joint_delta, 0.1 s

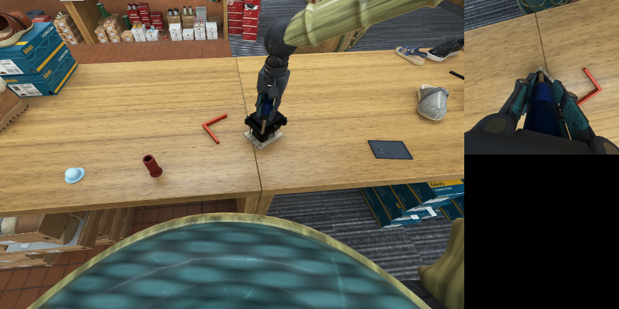R joints 136 28 44 117 -60 -57 -95, 638 -87 211, 2 1 -100, 36 93 2, 32. Torso joints 576. Base. Camera 122 3 655, 59 3 -81, 6 -100 0

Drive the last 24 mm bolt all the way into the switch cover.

R496499497501495507503468 B500500500
